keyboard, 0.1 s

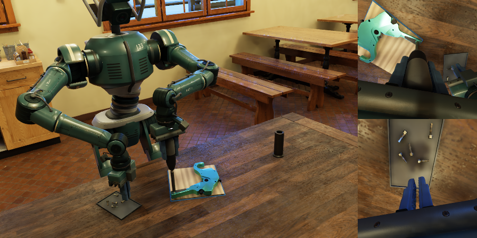R -240 689 943, 0 100 0, 37 0 93, 7. L -72 549 976, 0 100 0, -87 0 -49, 36. Base. Camera 740, -3 39 92, 100 7 0

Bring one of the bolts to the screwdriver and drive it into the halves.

L> x35
